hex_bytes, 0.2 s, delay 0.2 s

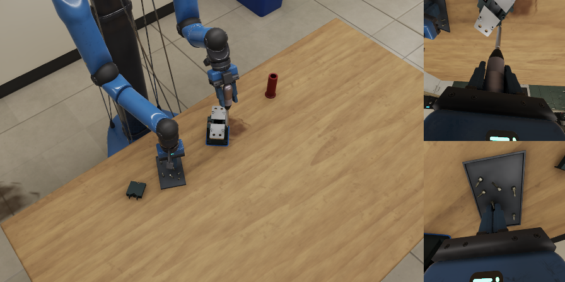R -159 1339 853, -1 100 2, -97 0 -24, 6. L 51 1108 970, 20 88 -43, 91 0 41, 39. Base. Camera 1359, -1 81 58, 100 1 0

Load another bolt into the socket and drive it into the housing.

818802805800800800EA58177FC812800800800FD6800800800
